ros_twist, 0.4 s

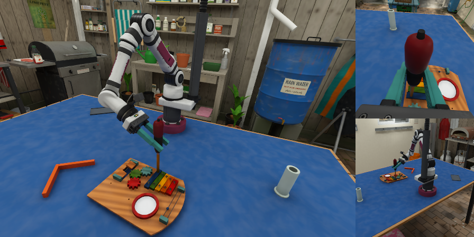R 382 115 158, 7 87 -49, 100 -8 0, 29. Camera 786 292 485, -85 -28 -46, -34 94 7

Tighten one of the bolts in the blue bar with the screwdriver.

twist: {linear: {x: 0.000, y: 0.000, z: 0.000}, angular: {x: 0.00, y: 0.00, z: 0.00}}
gripper: {position: 0.019}
